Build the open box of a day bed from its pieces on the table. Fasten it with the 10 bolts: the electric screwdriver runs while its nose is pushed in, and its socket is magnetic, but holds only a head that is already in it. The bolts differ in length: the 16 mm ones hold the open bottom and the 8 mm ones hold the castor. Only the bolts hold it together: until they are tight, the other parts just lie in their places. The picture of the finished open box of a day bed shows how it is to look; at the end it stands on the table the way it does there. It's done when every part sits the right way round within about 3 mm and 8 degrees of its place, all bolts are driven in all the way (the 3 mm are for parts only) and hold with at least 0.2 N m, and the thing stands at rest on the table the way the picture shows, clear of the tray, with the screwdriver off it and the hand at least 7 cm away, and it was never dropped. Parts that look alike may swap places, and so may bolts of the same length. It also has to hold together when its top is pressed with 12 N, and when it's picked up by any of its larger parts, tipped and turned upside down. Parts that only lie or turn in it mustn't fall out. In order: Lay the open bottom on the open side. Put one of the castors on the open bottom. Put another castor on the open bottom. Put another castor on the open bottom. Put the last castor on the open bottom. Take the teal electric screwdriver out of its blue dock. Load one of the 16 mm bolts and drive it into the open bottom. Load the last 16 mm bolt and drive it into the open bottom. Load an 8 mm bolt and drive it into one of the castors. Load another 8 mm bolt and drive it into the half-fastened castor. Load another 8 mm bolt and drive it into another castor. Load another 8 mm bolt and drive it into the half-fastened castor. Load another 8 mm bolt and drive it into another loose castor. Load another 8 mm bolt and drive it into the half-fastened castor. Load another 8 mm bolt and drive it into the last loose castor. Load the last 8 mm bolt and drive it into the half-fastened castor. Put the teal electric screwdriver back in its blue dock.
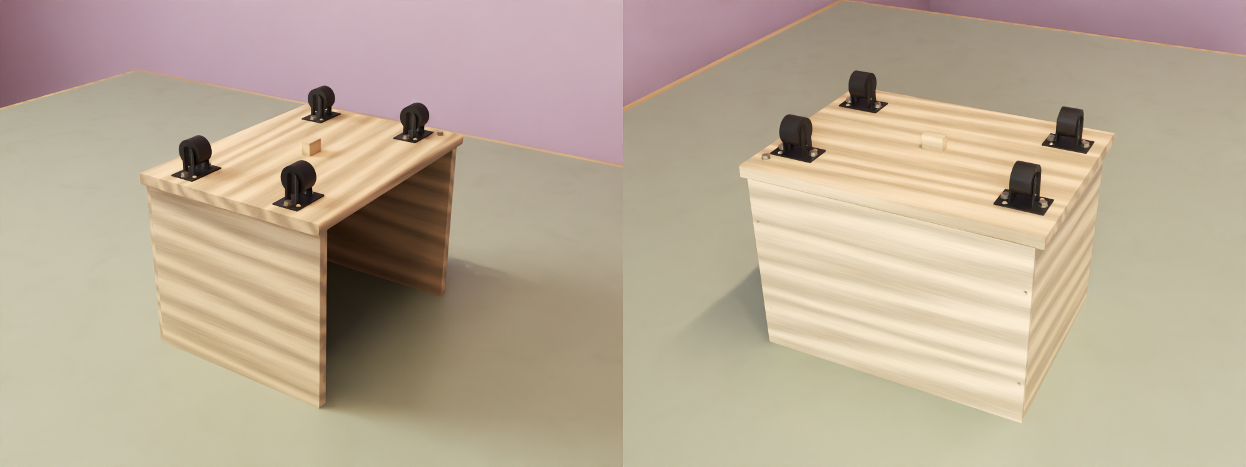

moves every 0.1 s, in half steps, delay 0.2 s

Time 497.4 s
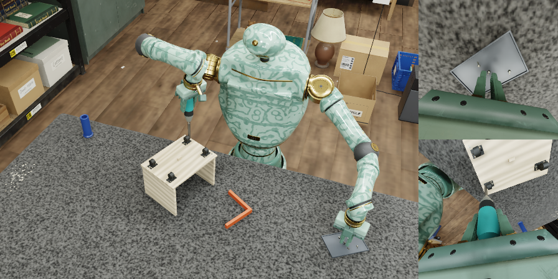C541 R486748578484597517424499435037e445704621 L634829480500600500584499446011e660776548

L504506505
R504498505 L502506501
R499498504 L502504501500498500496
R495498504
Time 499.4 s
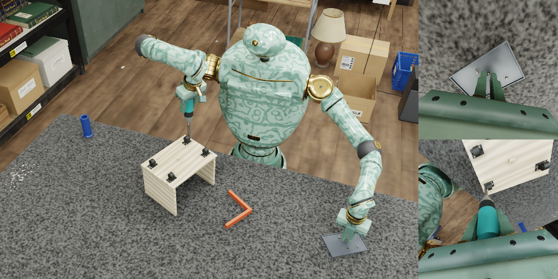C541 R485749578484597517424499435037e445705621 L635828482500600500584499446009e663776549

L496498495
hold
hold
hold
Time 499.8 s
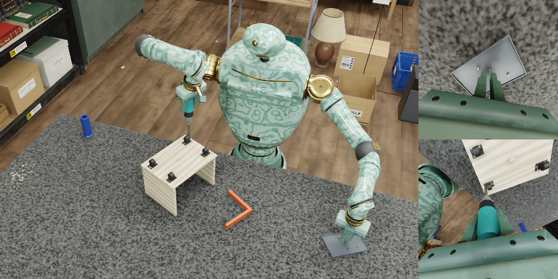C541 R485749578484597517424499435037e445705621 L634828481500600500584499446009e661776548

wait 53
R500500503 L500502500
R500504503 L502504501
R500508503 L500508503
R502512501 L502510501500502500500
R500514500 L500510500
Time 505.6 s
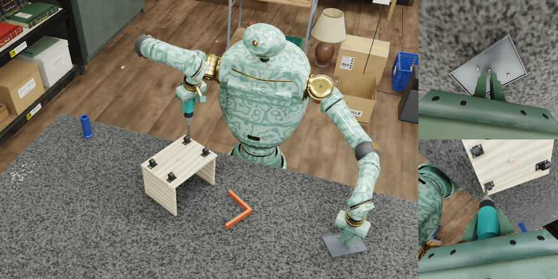C541 R485750578484597517424499435037e444705621 L635829481501600500584499446009e661776548

R500512500 L498506499
L500502500
hold
L500502500500500500491
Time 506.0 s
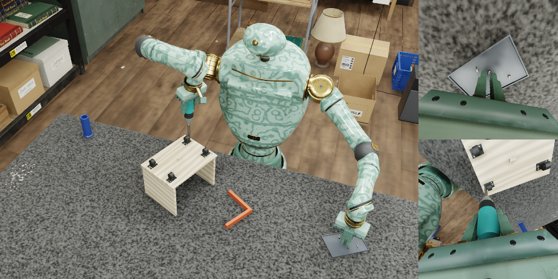C541 R486751578484597517424499435037e444706621 L635831481500600500584500445009e660777548

hold
hold
hold
R500510500
